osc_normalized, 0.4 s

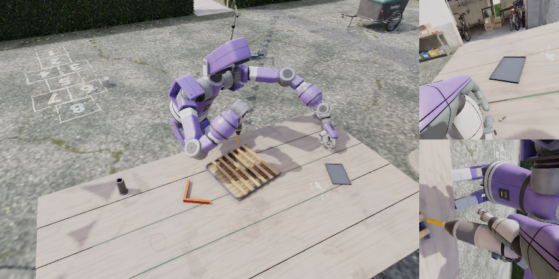R 346 -5 224, 16 75 -64, -98 4 -20, 0, tips 72 92 78, 21 34 81, 4 36 71, -12 43 47. L 697 324 28, -2 -31 -95, -100 7 0, 4, tips 18 -33 106, 18 -61 108, 6 -43 74, -10 -40 66. Base. Camera 1062 -961 1063, -55 53 -64, 70 72 -1

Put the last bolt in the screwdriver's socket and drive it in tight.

[0.000, 0.000, 0.000, 0.000, 0.000, 0.000, 1.00, 0.000, 0.000, 0.000, 0.000, 0.000, 0.000, 0.000, 0.000, 0.000, 0.000, 0.000, 0.000, -0.005, -0.102, -0.093, -0.002, 0.002, -0.014, 0.92, 0.000, 0.000, 0.000, 0.000, 0.000, 0.000, 0.000, 0.000, 0.000, 0.000, 0.000, 0.000, 0.000, 0.000, 0.000]
